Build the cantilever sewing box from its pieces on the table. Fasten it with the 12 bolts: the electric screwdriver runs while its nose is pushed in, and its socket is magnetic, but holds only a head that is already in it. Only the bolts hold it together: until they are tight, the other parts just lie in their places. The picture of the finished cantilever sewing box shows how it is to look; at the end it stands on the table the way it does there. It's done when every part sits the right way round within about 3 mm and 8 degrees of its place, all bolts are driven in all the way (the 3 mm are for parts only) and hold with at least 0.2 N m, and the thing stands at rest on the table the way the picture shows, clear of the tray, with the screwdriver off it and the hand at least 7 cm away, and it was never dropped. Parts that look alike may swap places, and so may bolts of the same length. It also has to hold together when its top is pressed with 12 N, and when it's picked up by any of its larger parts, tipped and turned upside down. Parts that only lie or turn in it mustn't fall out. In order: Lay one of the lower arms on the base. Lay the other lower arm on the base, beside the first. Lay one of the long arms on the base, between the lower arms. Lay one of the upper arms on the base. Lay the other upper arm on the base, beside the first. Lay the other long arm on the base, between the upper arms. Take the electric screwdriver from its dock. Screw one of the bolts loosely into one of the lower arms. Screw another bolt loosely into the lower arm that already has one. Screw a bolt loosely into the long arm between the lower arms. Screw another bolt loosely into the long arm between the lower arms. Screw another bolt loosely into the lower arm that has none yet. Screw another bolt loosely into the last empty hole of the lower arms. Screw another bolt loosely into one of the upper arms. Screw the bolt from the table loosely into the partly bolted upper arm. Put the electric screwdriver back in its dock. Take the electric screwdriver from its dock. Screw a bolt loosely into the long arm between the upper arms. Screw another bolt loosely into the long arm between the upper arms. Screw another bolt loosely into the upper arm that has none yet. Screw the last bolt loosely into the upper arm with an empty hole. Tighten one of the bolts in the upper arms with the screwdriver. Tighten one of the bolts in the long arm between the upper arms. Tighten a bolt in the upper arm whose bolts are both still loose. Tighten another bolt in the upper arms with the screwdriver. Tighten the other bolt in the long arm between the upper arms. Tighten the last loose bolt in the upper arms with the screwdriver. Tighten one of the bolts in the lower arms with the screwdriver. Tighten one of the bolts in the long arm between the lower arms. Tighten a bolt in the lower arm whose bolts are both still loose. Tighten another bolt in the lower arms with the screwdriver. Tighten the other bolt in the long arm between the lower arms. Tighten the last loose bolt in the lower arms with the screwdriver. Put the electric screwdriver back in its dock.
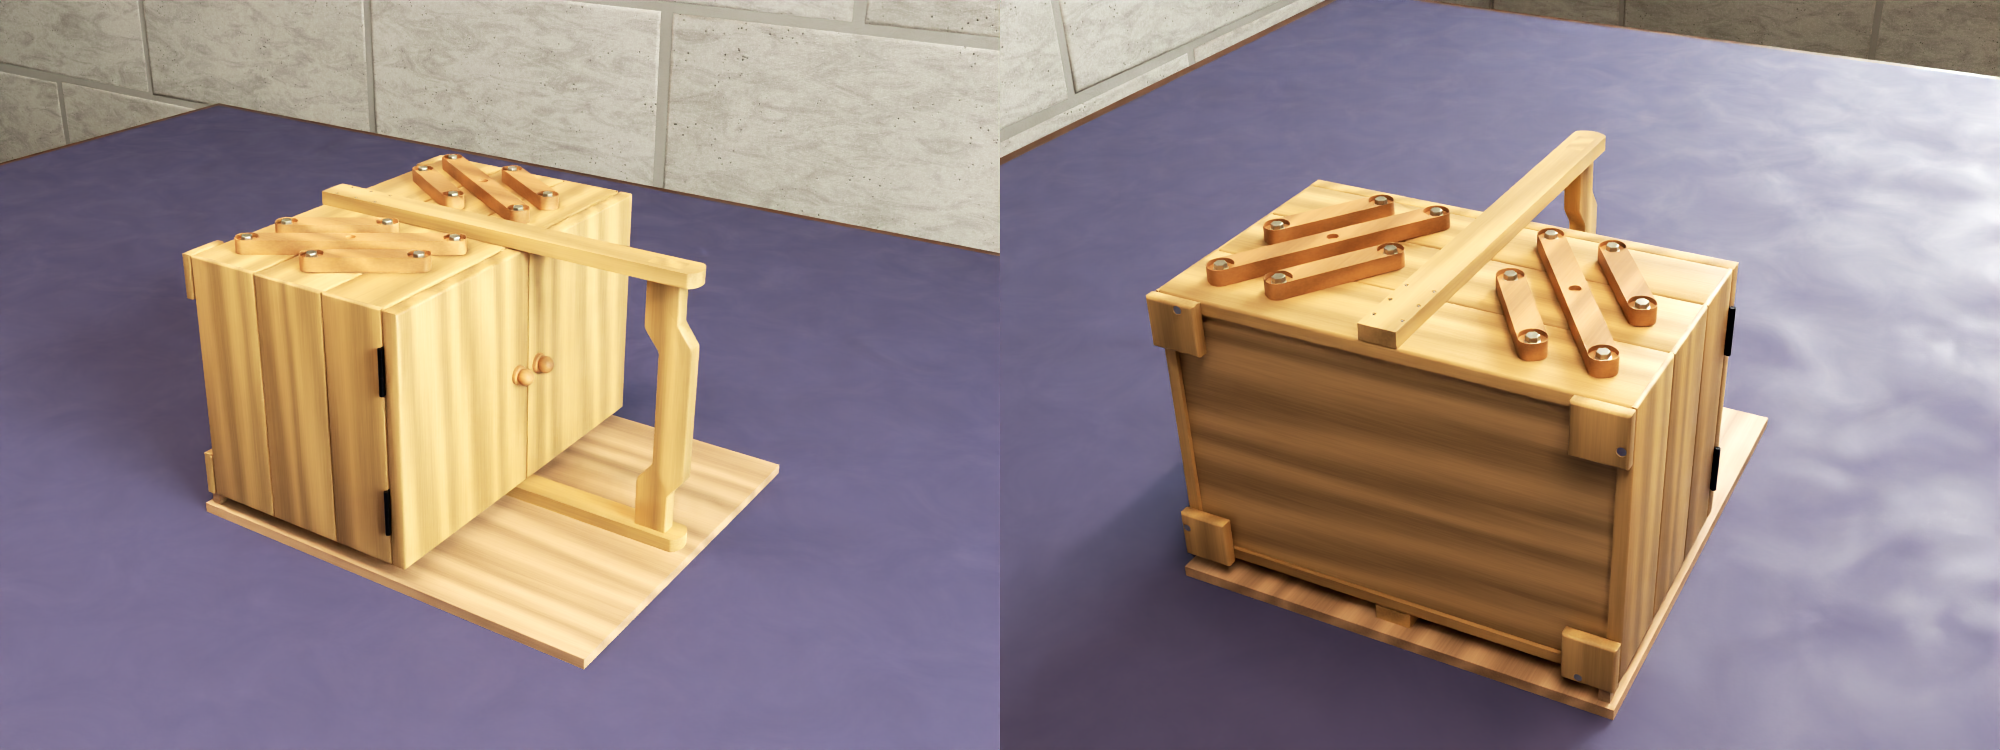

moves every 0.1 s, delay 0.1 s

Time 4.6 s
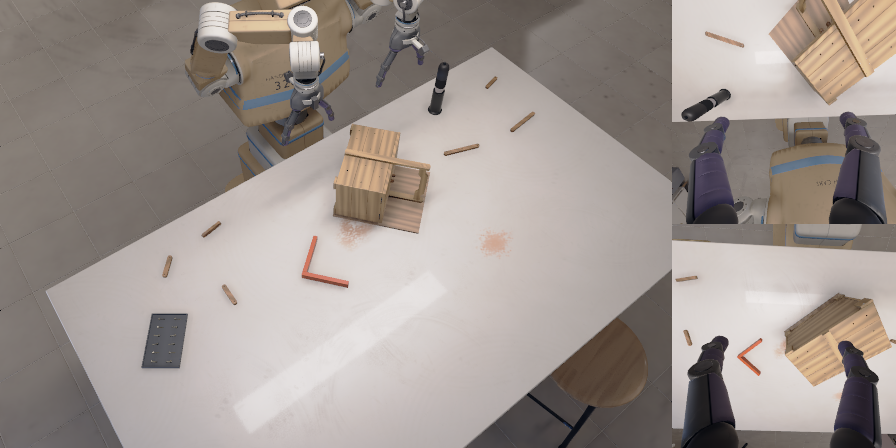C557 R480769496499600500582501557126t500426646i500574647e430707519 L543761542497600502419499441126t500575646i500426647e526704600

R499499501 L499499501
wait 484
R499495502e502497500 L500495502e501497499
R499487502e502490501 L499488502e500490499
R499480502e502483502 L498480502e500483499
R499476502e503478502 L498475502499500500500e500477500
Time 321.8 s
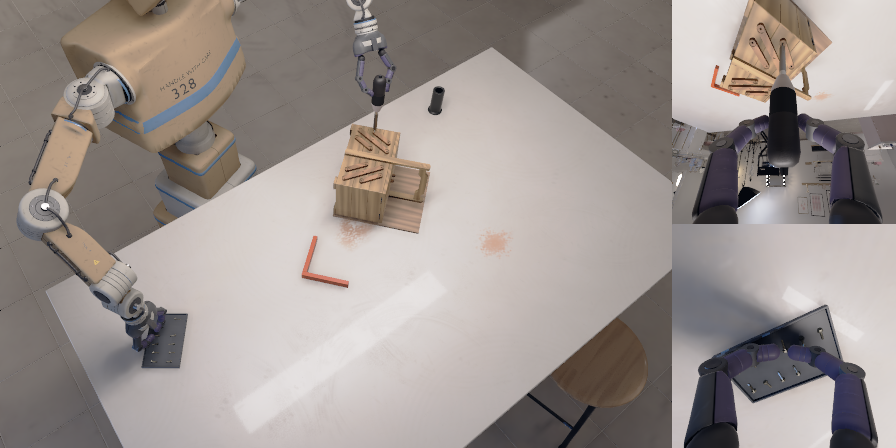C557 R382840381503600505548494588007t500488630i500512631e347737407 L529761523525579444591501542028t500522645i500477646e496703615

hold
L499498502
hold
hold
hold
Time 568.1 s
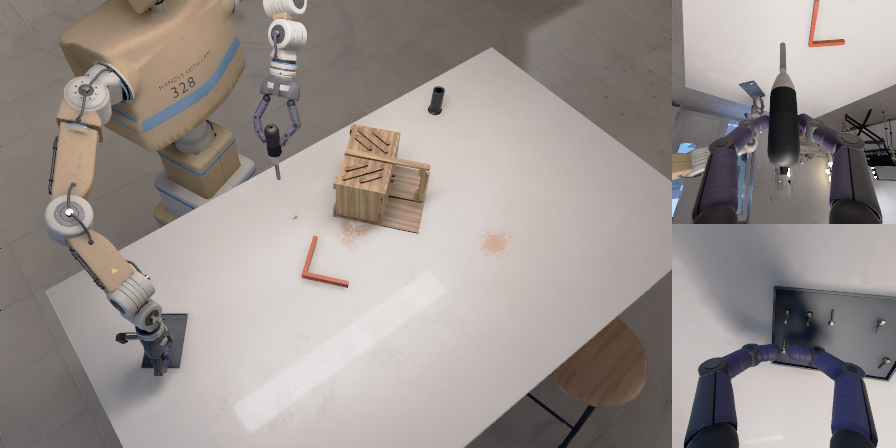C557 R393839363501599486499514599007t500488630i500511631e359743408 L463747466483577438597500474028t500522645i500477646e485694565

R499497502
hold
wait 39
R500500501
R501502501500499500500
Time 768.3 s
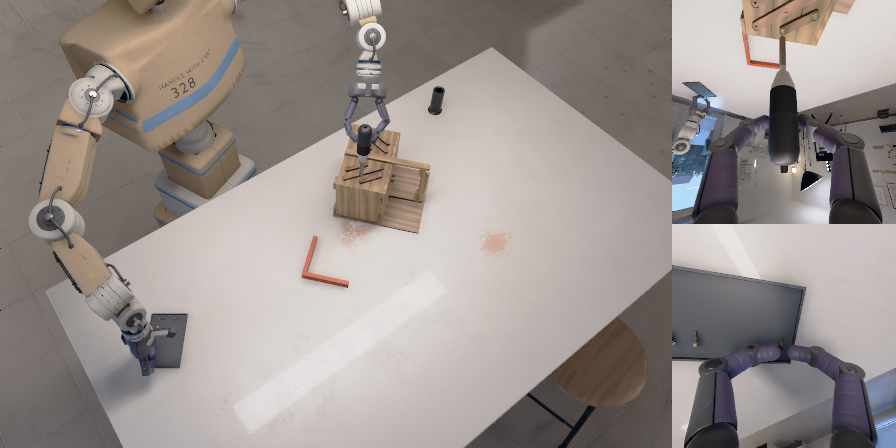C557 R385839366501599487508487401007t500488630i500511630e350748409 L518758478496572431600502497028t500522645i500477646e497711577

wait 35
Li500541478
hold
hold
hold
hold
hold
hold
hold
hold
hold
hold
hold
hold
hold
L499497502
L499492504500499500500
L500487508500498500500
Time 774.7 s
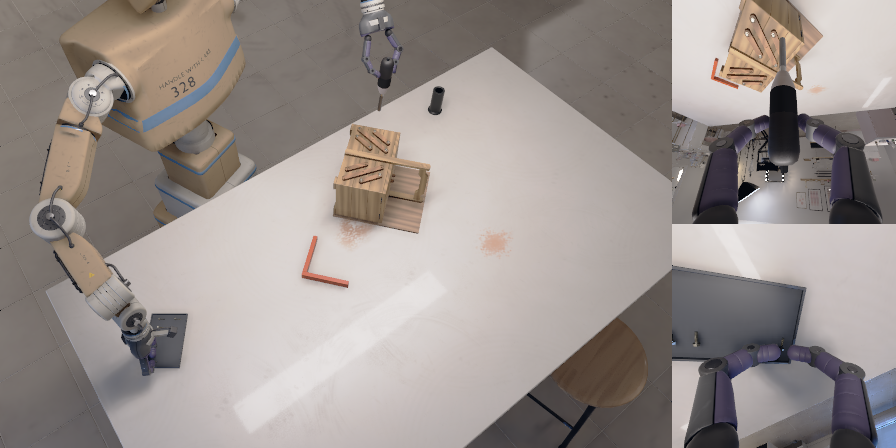C557 R385839367501599487508487401007t500488630i500511630e350749409 L535748533529578444588501547028t500522645i500477646e495706622

L526507544501486499500
L529511540501486499500
L532513537500486499500
L535515537500485499500
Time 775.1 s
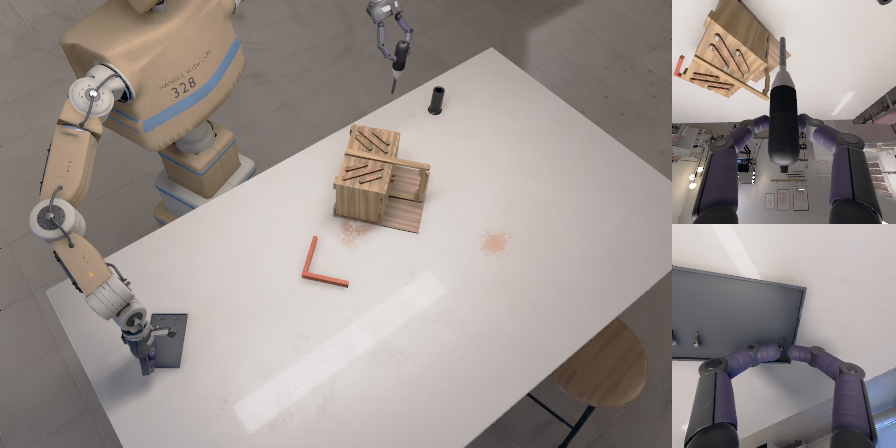C557 R385839367501599487508487401007t500488630i500511630e350749409 L546752550538578451578501562028t500522645i500477646e493708629

L534516535499486498500
L532518534499486497500
L533518536499486497500
L534516535499487497500
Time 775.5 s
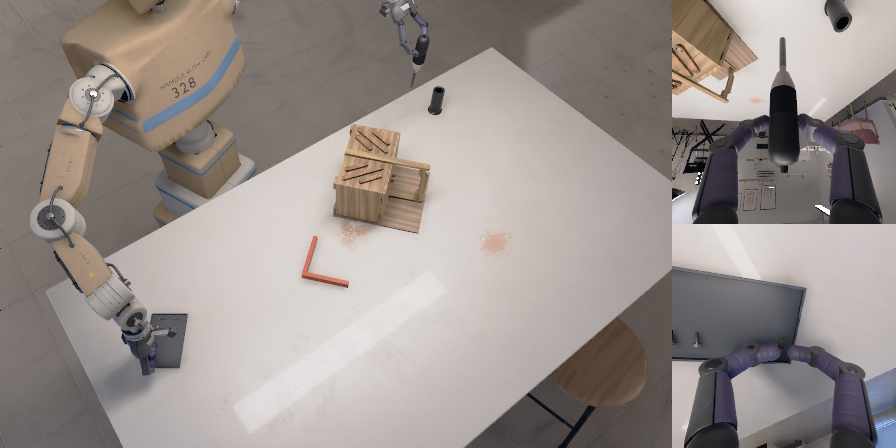C557 R385839367501599487508487401007t500488630i500511630e350749409 L564761568551576460561500579028t500522645i500477646e492715634

L534516534498487497500
L532517534498486497500
L529517531498488497500
L524516524498491497500
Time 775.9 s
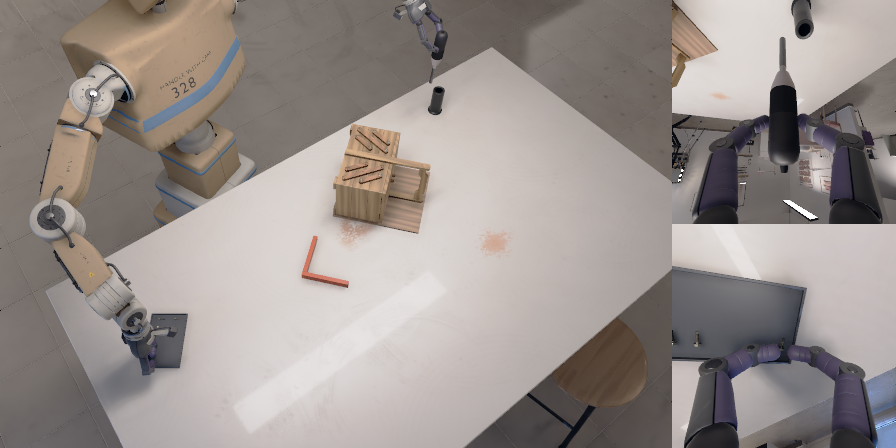C557 R385839367501599487508487401007t500488630i500511630e350749409 L578768581559574469546500589028t500522645i500477646e492719635

L513514513499494497500
L503511503
L499505500
hold
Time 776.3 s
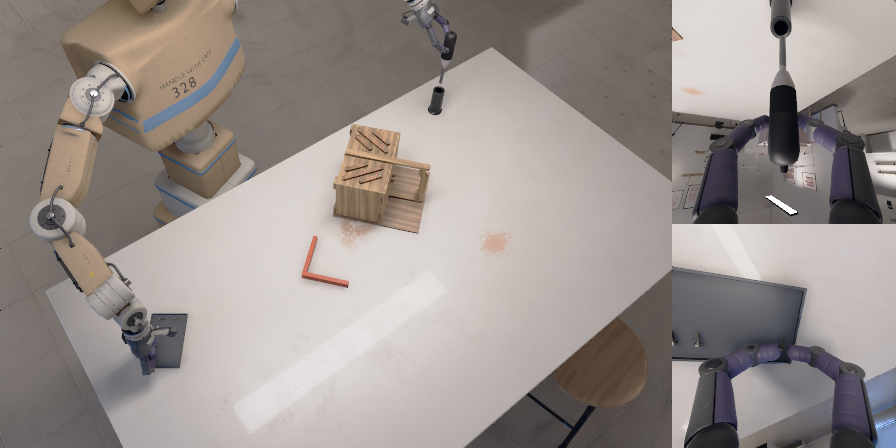C557 R385839367501599487508487401007t500488630i500511630e350749409 L586776588564572473538501592028t500522645i500477646e493722635

L498498499
hold
hold
hold
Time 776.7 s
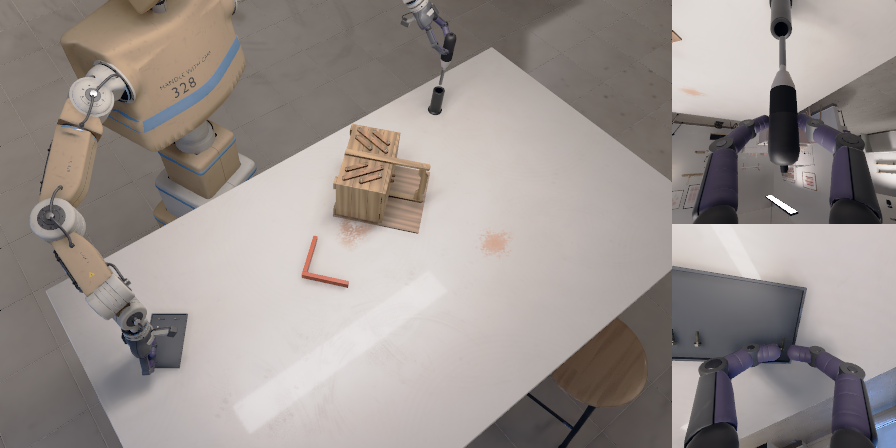C557 R385839367501599487508487401007t500488630i500511630e350749409 L586776588564572473538500592028t500522645i500477646e493723635

hold
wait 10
L498503500
L498509500
L498516500e501504498
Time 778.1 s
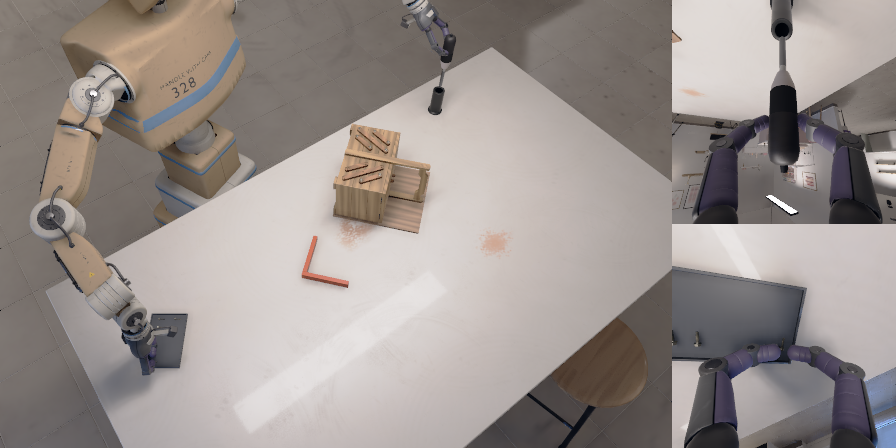C557 R385839367501599487508487401007t500488630i500511630e350749409 L585778588564572473538500592028t500522645i500477646e493723635

L498522500
L498526500
L498528501
L498528501
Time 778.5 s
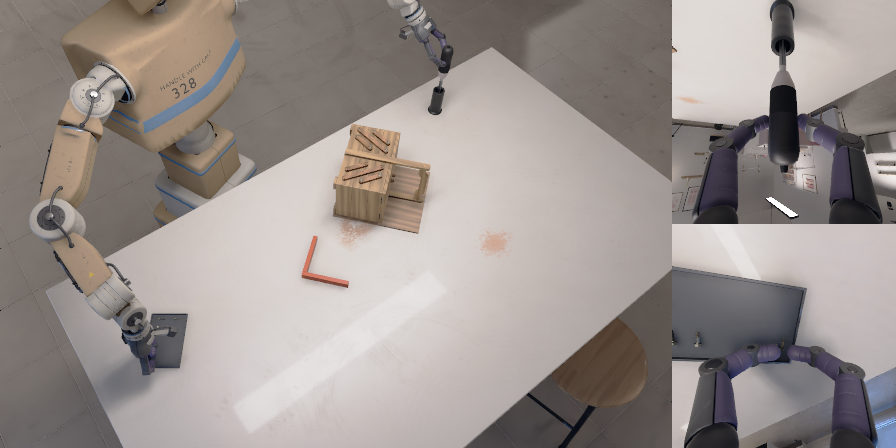C557 R385839367501599487508487401007t500488630i500511630e350749409 L585789587564572473538500592028t500522645i500477646e493726635

L499524500
L499517500
L498510501
hold
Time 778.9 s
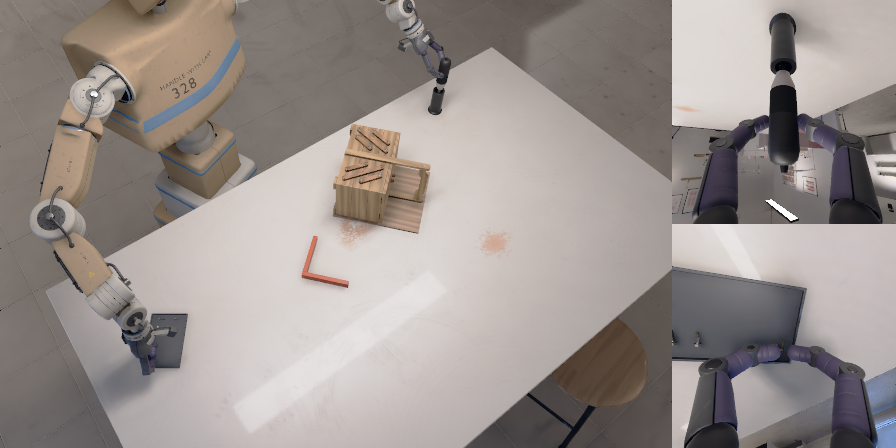C557 R385839367501599487508487401007t500488630i500511630e350749409 L585799587564572473538501592028t500522645i500477646e494731634

L498499501
hold
hold
hold
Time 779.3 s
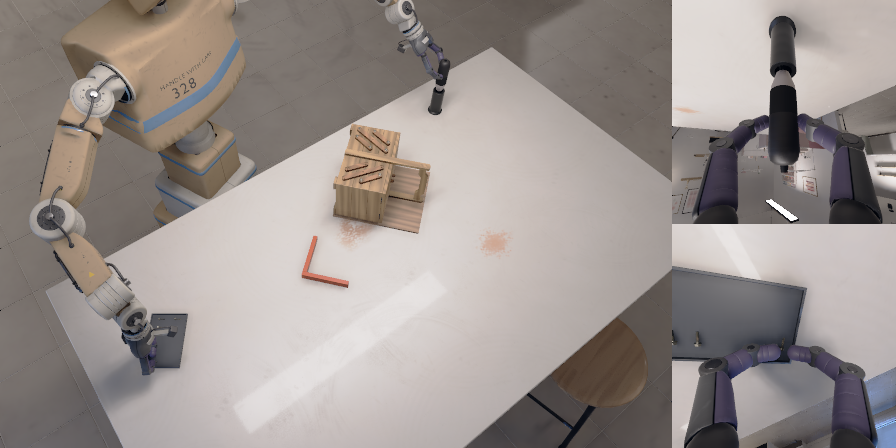C557 R385839367501599487508487401007t500488630i500511630e350749409 L585800588564571473538501592028t500522645i500477646e494731634

hold
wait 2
L498498501499500499500
hold
L498499501
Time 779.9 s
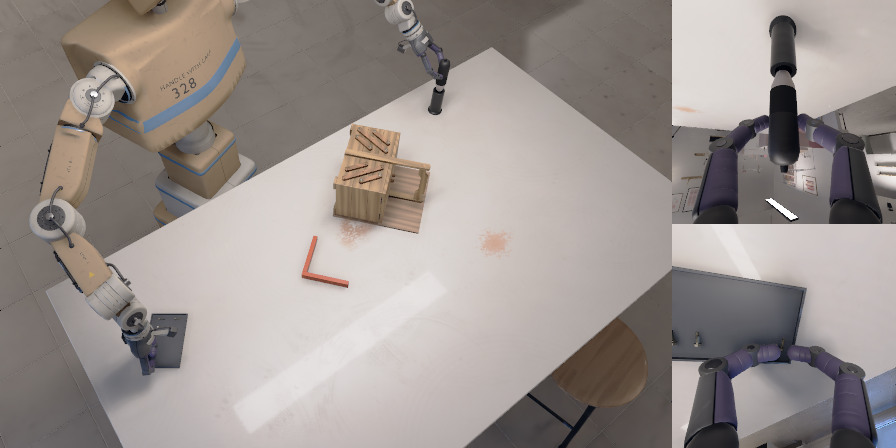C557 R385839367501599487508487401007t500488630i500511630e350749409 L585800588565571472538501592028t500522645i500477646e494732634

L498501500
L498502500
L499502500
L499502501
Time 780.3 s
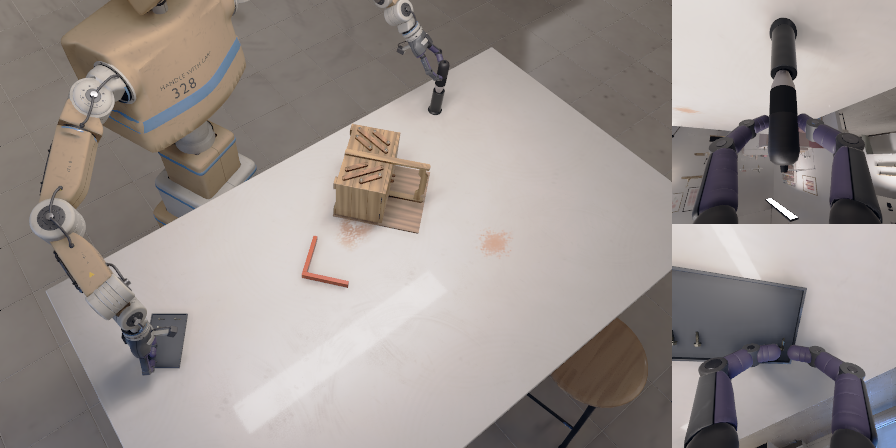C557 R385839367501599487508487401007t500488630i500511630e350749409 L585802588565571472538501592028t500522645i500477646e493732635

L498502501
L498502501
L499502501
L499500500
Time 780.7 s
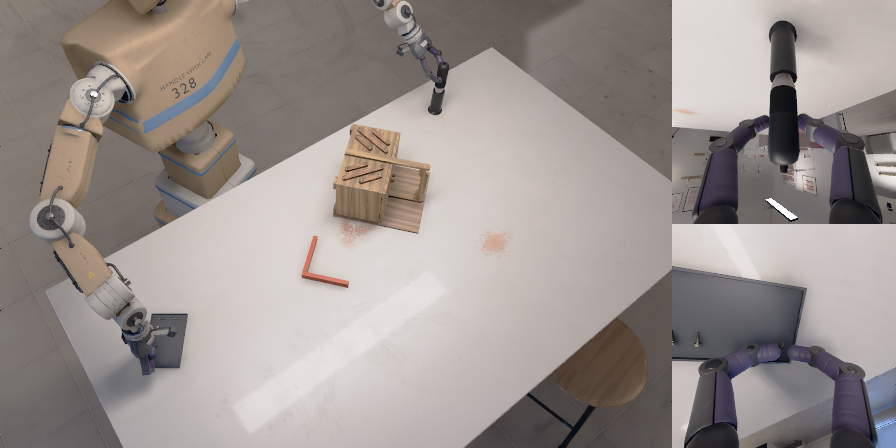C557 R385839367501599487508487401007t500488630i500511630e350749409 L585804588565571472538501592028t500522645i500477646e494733634

hold
hold
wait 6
L499499500t500477491i500534484
Lt500491497i500514496
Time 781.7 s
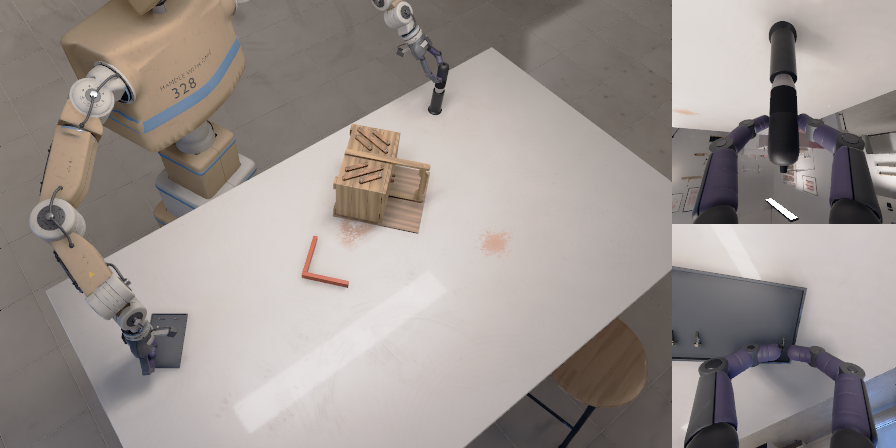C557 R385839367501599487508487401007t500488630i500511630e350749409 L585804588565571472538501592028t500522645i500477646e494733634

Lt500501500i500499500
Lt500503500i500497500
Lt500504500i500496500
Lt500515500i500485500
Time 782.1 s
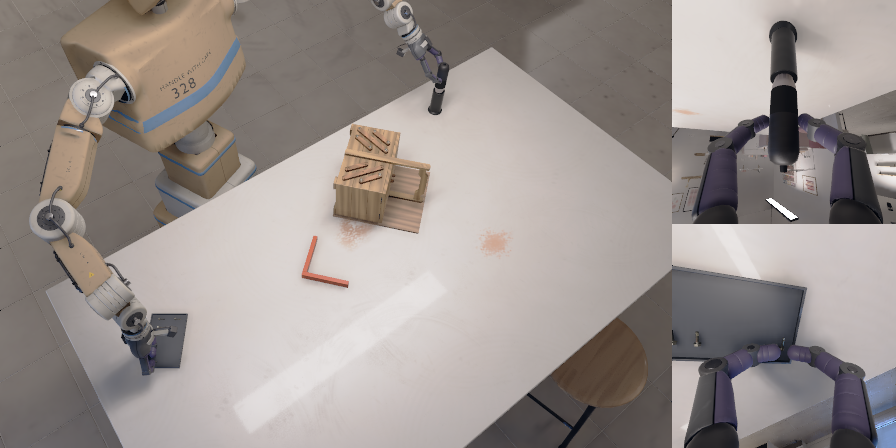C557 R385839367501599487508487401007t500488630i500511630e350749409 L585804587565571472538501592033t500524646i500475647e494733634

Lt500516500i500486500
Lt500510500i500490500
hold
hold
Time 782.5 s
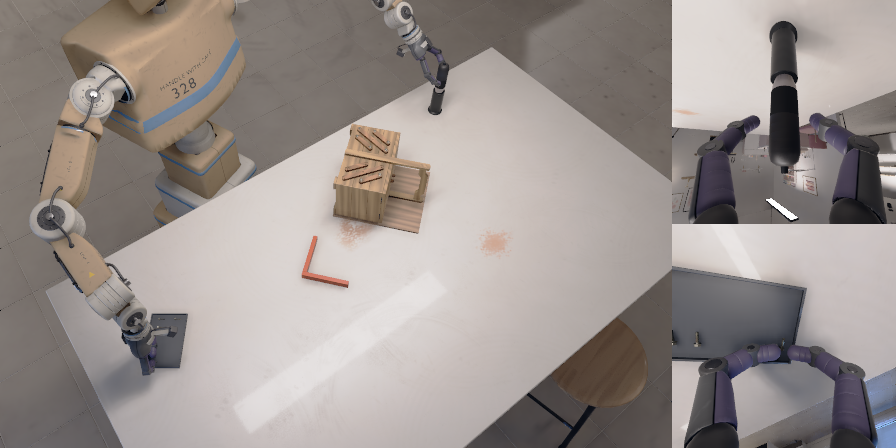C557 R385839367501599487508487401007t500488630i500511630e350749409 L585804587565571472538501592060t500539646i500462647e494733634

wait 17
L499499501501500501500
L500499501502500503500
L500498500503501505500
L500498499504501506500
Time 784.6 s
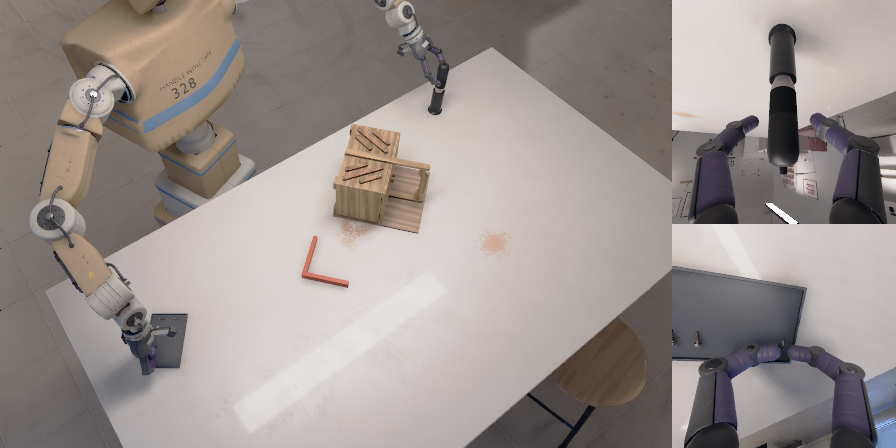C557 R385839367501599487508487401007t500488630i500511630e350749409 L585804588562574474539500592060t500539646i500462647e495732631

L500498500503501506500
hold
hold
hold
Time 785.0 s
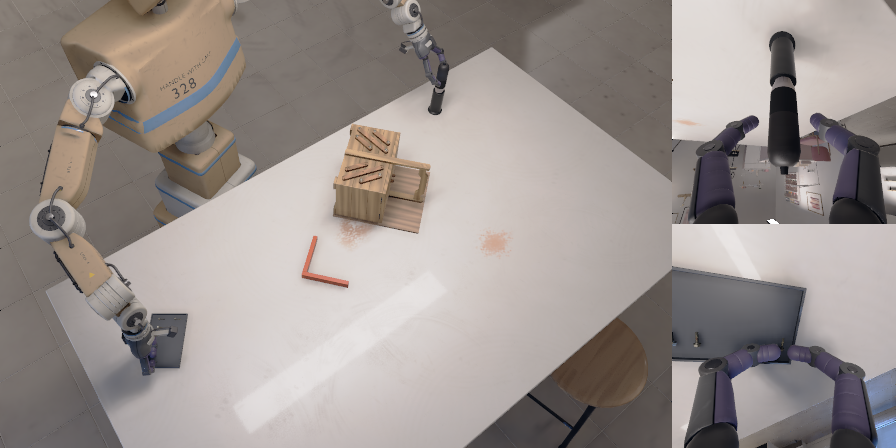C557 R385839367501599487508487401007t500488630i500511630e350749409 L585804587558578475540500592060t500539646i500462647e497731628

hold
hold
hold
L499499500
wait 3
Lt500495500i500505500
hold
Lt500495500i500505500
Lt500495500i500505500
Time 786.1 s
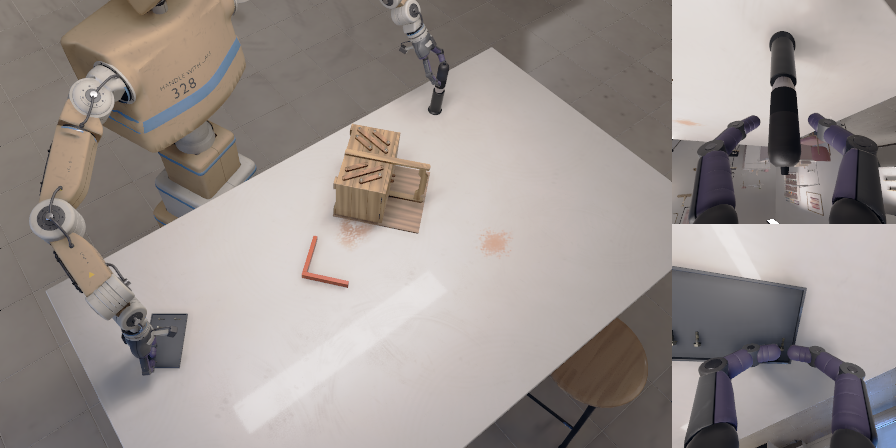C557 R385839367501599487508487401007t500488630i500511630e350749409 L585804587558578475540500592054t500536646i500465647e497731628

Lt500495500i500505500
Lt500495500i500505500
Lt500495500i500505500
Lt500495500i500505500
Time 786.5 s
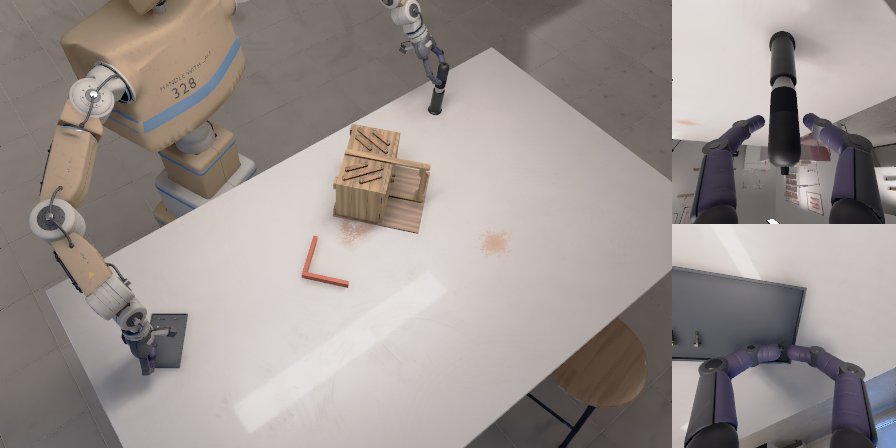C557 R385839367501599487508487401007t500488630i500511630e350749409 L585804587558578475540500592042t500529646i500471647e497731628

Lt500495500i500505500
Lt500496500i500505500
Lt500495500i500505500
Lt500496499i500507498
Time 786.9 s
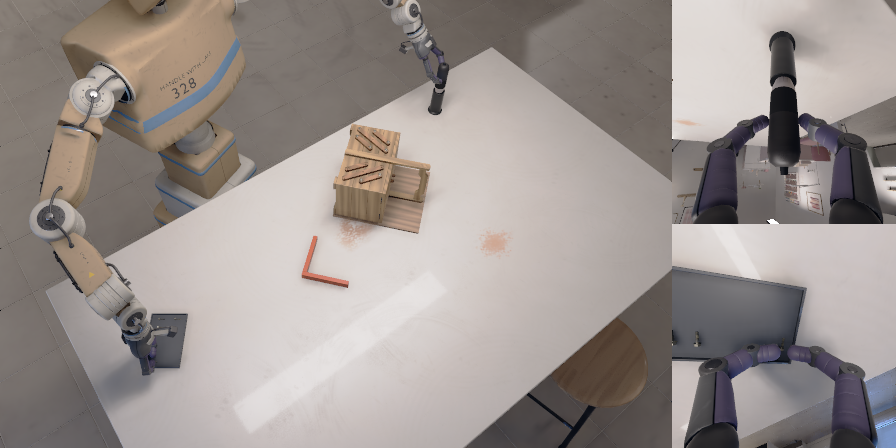C557 R385839367501599487508487401007t500488630i500511630e350749409 L585804587558578475540500592033t500525646i500475647e497731628

Lt500485495i500523491
Lt500475489i500537482
Lt500472486i500540478
Lt500471486i500540478
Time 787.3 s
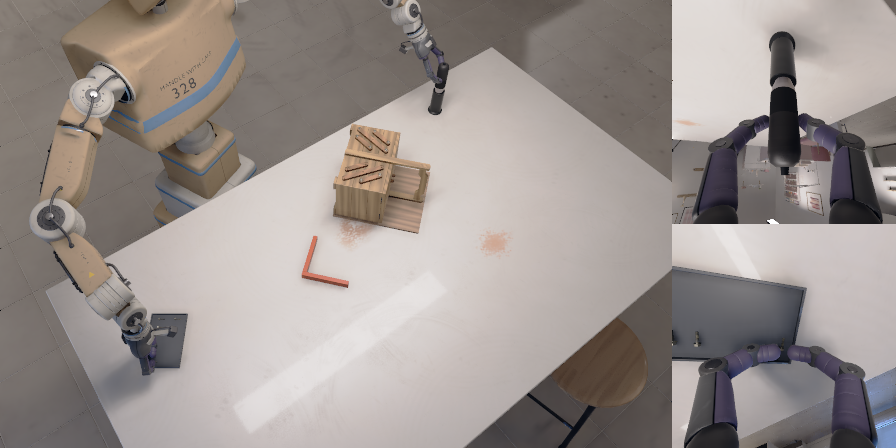C557 R385839367501599487508487401007t500488630i500511630e350749409 L585804587558578476540500592029t500523646i500478646e497732628

Lt500472487
hold
hold
hold
hold
hold
hold
hold
hold
hold
hold
hold
hold
hold
hold
hold
hold
hold
hold
hold
hold
hold
hold
hold
hold
hold
hold
hold
hold
Li500541478
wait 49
R499500501
R499502501500499500500
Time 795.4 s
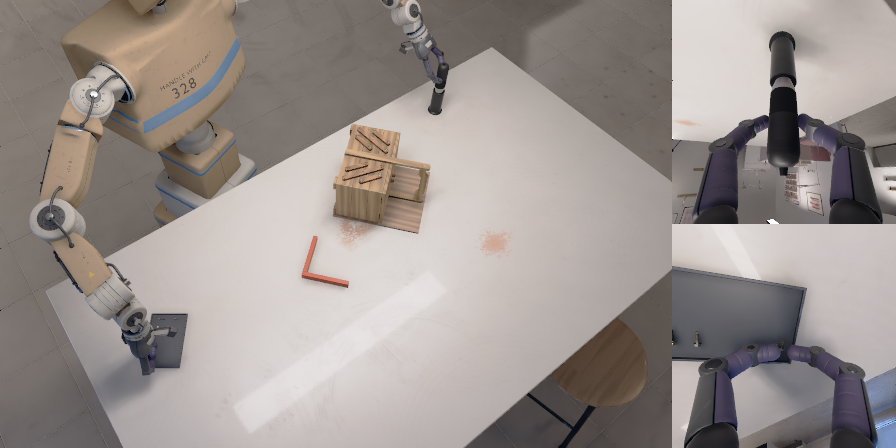C557 R385839367501599487508487401007t500488630i500511630e350749409 L586804587558578475540500592028t500522645i500477646e497732628

R499503501
R499504501
R499503501
R499502501
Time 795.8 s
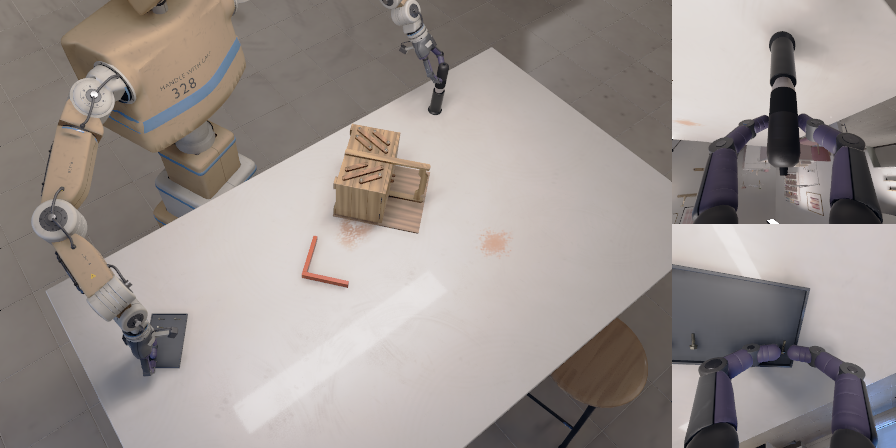C557 R385841367501599487509487401007t500488630i500511630e350750409 L586804587558578475540500592028t500522645i500477646e497732628

R499502501
R499503501
R499503501
R499498501
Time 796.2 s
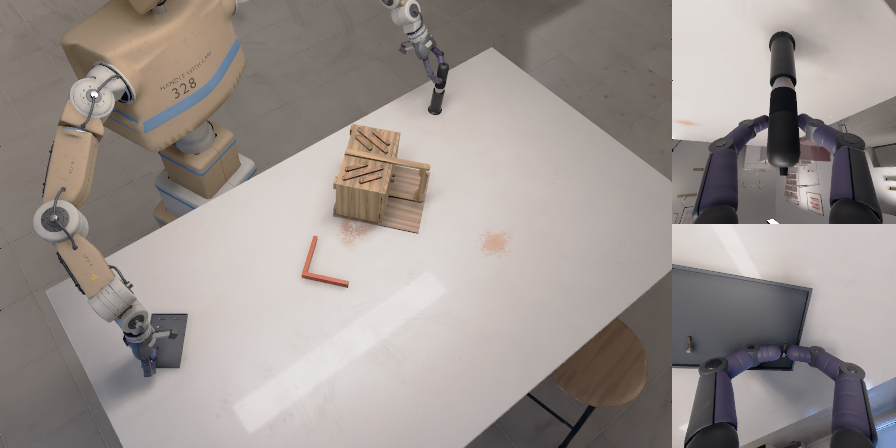C557 R385843367501599487509487401006t500488630i500511630e351751409 L586804587558578475540500592028t500522645i500477646e497732628

Rt500499501i500501501
R499499500
hold
hold
hold
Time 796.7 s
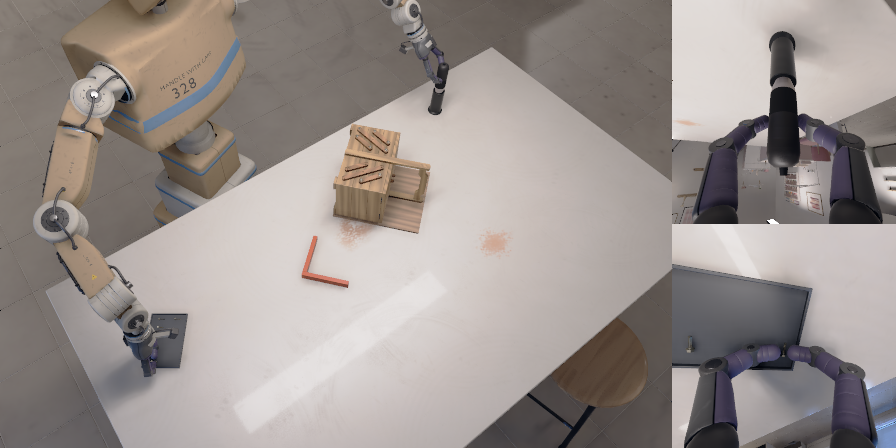C557 R385842367501599487509487401007t500488630i500511630e351750409 L586804587558578475540500592028t500522645i500477646e497732628

hold
hold
R499501501
R499502501t500505500i500495500
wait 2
Rt500503501i500496501
R498499501t500499500i500498499
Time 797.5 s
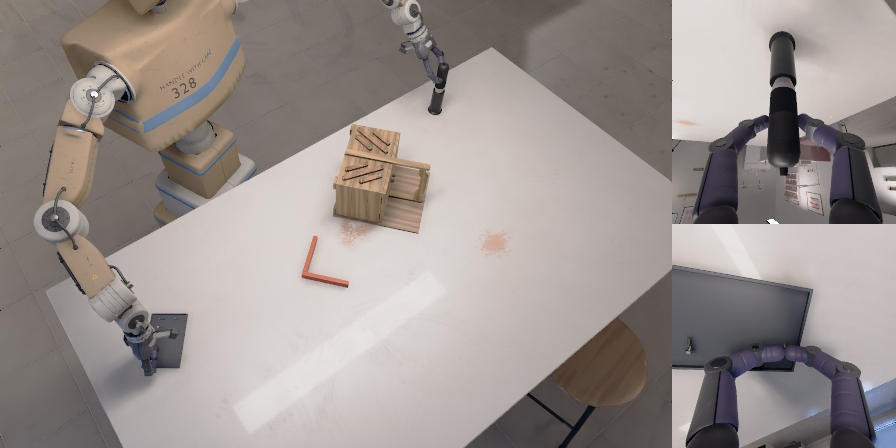C557 R385843367501599487509487401000t500493629i500507630e351751410 L586804587558578475540500592028t500522645i500477646e497732628

R499497501t500502498i500494497
R499496503501500500500t500504496i500491493
R499496506503500500500t500505496i500492494
R499497509505500501500t500506496i500491494
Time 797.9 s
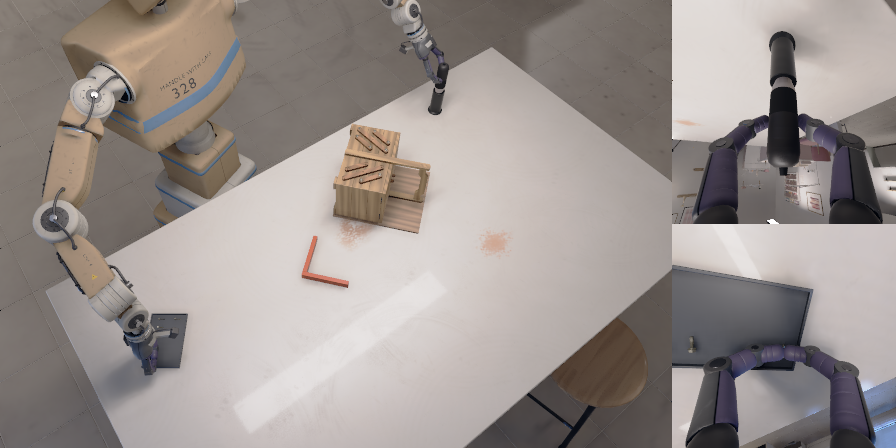C557 R385842367501599488509487401000t500492630i500506630e350750409 L586804587558578476540500592028t500522645i500477646e497732628

R500499511505500501500i500491495
R500500510504500500500
R499502507
R499503503501500500500
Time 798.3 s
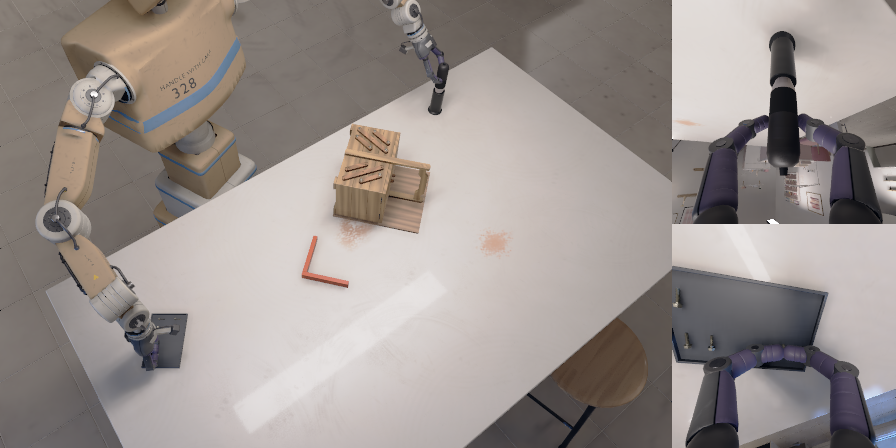C557 R385842371501600494509494401000t500492630i500506630e352751409 L586804587558578475540500592028t500522645i500477646e497732628

R500504501
R500504501t500504498i500494497
Rt500501500i500499499
Rt500498501i500501500
